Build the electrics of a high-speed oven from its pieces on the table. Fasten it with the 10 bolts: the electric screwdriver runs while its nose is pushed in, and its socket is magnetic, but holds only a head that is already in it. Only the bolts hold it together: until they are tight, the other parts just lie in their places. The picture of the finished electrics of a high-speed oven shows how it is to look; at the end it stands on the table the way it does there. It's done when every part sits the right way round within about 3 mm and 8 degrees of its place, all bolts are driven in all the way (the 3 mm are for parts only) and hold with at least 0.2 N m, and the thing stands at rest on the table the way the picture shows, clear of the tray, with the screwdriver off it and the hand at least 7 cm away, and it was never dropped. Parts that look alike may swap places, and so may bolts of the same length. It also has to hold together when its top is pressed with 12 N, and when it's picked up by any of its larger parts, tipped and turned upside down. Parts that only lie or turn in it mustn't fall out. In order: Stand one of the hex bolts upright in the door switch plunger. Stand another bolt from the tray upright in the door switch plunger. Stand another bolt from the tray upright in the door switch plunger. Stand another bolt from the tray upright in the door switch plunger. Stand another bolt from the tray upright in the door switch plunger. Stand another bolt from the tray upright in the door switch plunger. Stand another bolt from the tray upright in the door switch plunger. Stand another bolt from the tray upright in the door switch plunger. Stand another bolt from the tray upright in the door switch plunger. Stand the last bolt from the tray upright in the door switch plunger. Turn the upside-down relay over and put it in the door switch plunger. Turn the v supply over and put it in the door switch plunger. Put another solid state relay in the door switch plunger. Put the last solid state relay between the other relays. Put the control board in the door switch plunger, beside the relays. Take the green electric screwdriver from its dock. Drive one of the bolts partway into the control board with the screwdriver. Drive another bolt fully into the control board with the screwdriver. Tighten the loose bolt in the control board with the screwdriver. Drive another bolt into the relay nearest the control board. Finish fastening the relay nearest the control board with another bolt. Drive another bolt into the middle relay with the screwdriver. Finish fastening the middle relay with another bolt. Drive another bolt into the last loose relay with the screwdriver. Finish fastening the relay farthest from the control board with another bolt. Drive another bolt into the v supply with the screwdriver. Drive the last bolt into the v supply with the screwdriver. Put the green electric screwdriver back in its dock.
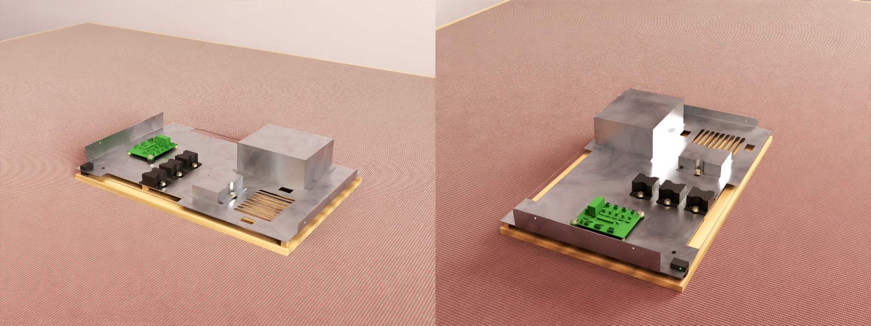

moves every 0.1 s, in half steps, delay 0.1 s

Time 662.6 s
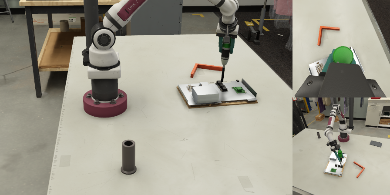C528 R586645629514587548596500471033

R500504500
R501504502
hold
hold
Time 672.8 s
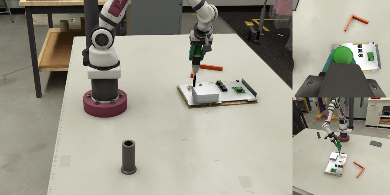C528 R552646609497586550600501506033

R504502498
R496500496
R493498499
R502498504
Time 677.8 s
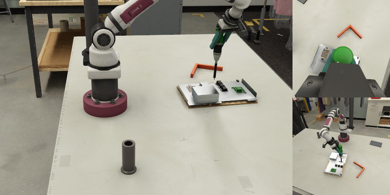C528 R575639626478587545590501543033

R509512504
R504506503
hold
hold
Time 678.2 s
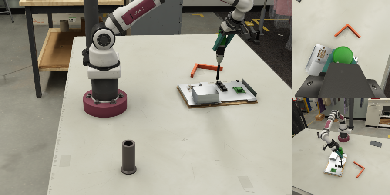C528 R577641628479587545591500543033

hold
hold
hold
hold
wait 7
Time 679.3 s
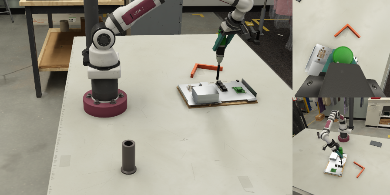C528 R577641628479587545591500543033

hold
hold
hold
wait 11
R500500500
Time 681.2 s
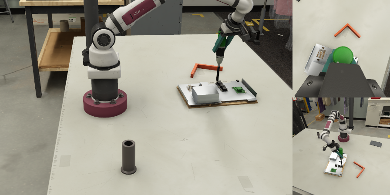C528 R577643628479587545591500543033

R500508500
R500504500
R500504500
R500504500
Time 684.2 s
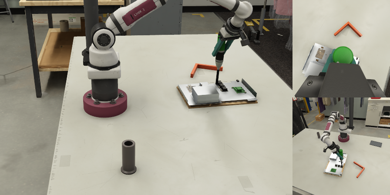C528 R577647628479587545591500542033

hold
hold
hold
hold
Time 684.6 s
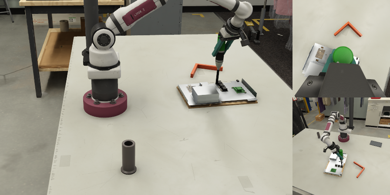C528 R577647628478587545591500542033

hold
hold
hold
R500508500
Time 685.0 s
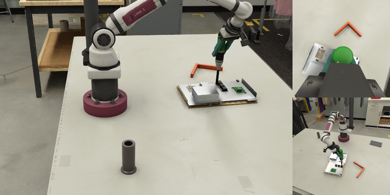C528 R577647628478587545591500542033

hold
hold
hold
hold
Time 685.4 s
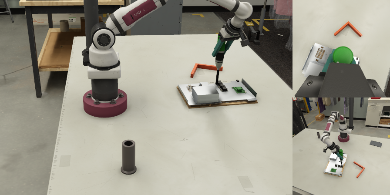C528 R577648628478587545591500542033

hold
hold
hold
R500508500
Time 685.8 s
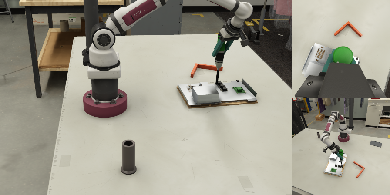C528 R577648628478587545591500542033

hold
hold
hold
hold
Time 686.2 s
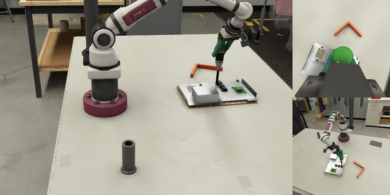C528 R577648628478587545590500543033

hold
hold
hold
hold
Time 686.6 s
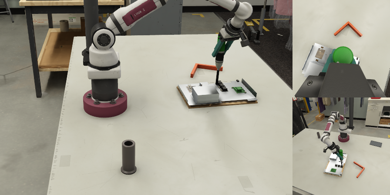C528 R577648628478587545591500542033

hold
hold
hold
hold
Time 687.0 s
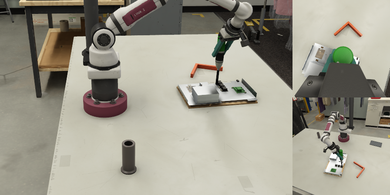C528 R577648628478587545591500542033

hold
hold
hold
hold
hold
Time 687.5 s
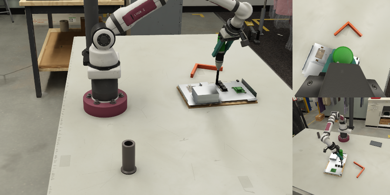C528 R577648628478587545591500542033

hold
hold
hold
hold
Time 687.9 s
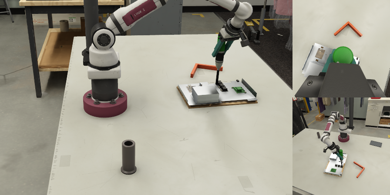C528 R577648628478587545591500542033

hold
hold
hold
hold
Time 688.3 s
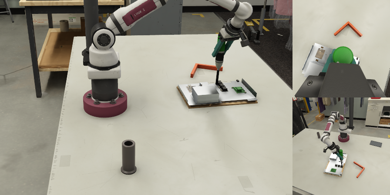C528 R577648628478587545591500542033

hold
hold
hold
hold
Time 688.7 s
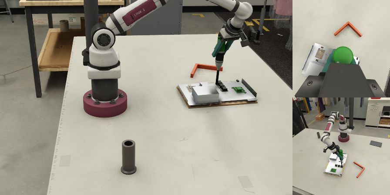C528 R577648628478587545591500542033

hold
hold
hold
hold
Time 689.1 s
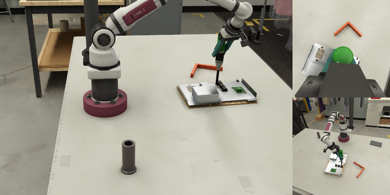C528 R577648628478587545591500542033

hold
hold
hold
hold
hold
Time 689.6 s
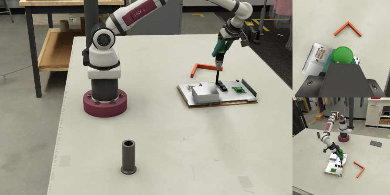C528 R577648628478587545591500542033

hold
hold
hold
hold
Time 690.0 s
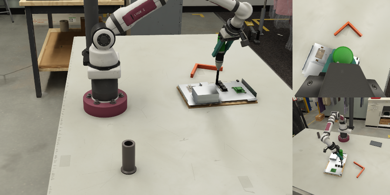C528 R577648628478587545591500542033

hold
hold
hold
hold
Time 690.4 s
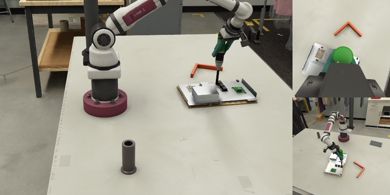C528 R577648628478587545591500542033

hold
hold
hold
hold
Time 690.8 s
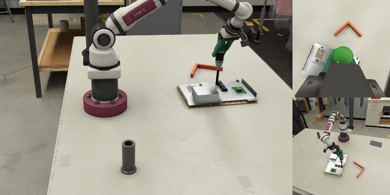C528 R577648628478587545591500542033

hold
hold
hold
R500506500
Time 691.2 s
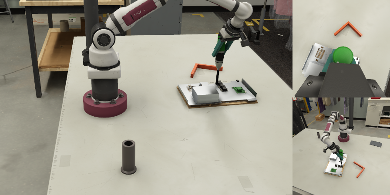C528 R577648628478587545591500542033

R500502500
R500494500
R501486502
R500476500
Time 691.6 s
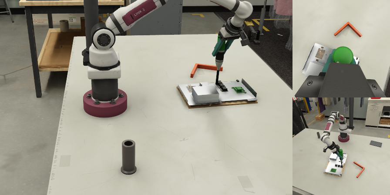C528 R577646628478587545591501542033

R490464498502498499500
R475464490500494500500
R452472484499490503500
R430482477501488502500
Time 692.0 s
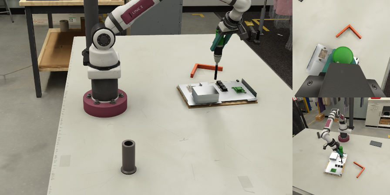C528 R572640626477587544589500546033

R419492471501486502500
R416498471499486503500
R424502473498488501500
R437504478498490501500
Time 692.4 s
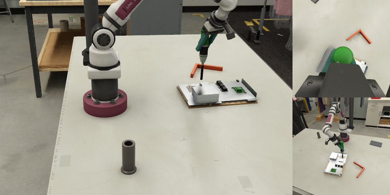C528 R555639620474587543585499553033

R456510484499492503500
R470516490
R485514496
R495508498
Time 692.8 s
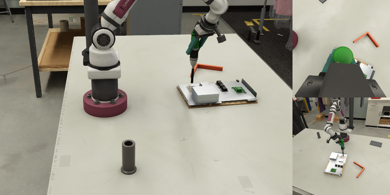C528 R548642618472586542583500556033

hold
hold
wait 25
R499502498
R499508498500502500500
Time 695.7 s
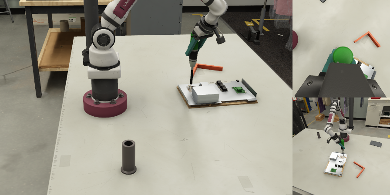C528 R547643618472586542583500556033

R499512498500506500500
R499512498500506500500
R502510499500504500500
R506506499
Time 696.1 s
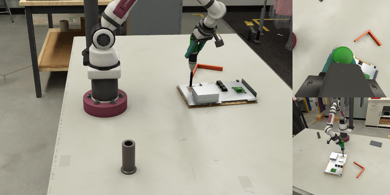C528 R547646618473586543585500553033

R504502498
R495500498
R496500500
R504500503
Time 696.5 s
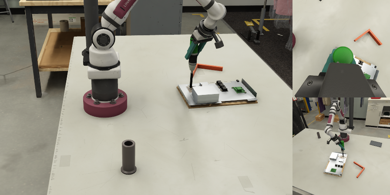C528 R547647618474586543585500553033

R503500505
R496502502
R497502499500510500500
R505502497500524500500
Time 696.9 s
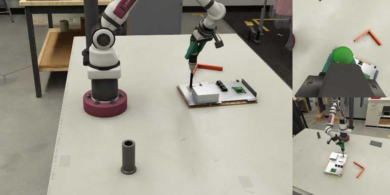C528 R547647618475586543586500551033

R509500500500532500500
R505498502498534501500
R501498502498534501500
R503498501500532500500
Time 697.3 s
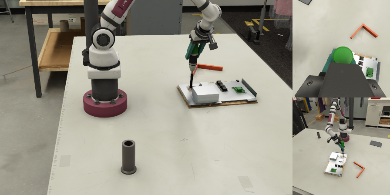C528 R549647618486586548596500528033

R502498499500524500500
hold
R500498500
hold
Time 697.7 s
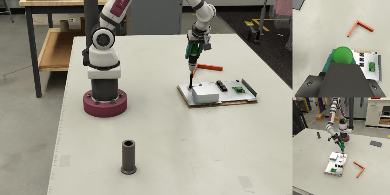C528 R549647618491586550599500517033

hold
hold
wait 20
R500496500
R500492500
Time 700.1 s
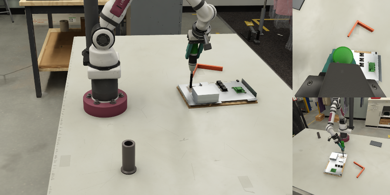C528 R549647618491586549598500517033

R500482500
R502474499
R510468502
R521466503
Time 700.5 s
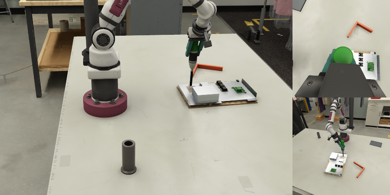C528 R550642619491587549598500517033

R542472504
R561482505
R568492506
R565500505
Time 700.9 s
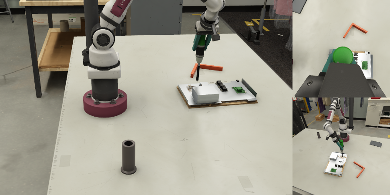C528 R561638620490587549598501518033

R549508504
R533514504
R519514502
R507510501
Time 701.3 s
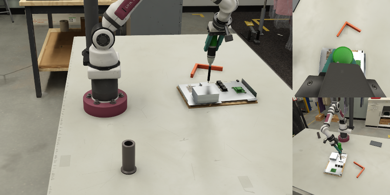C528 R569640620491586549598501518033

hold
hold
hold
hold
hold
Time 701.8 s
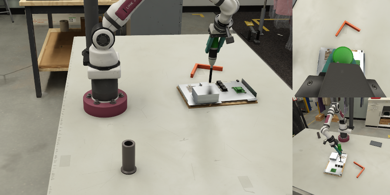C528 R569641621491586549598500517033

hold
hold
hold
hold
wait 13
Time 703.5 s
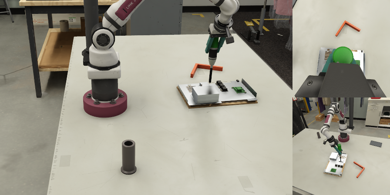C528 R569641621491586549598500517033

hold
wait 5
R500502500
R500506500
R500510500
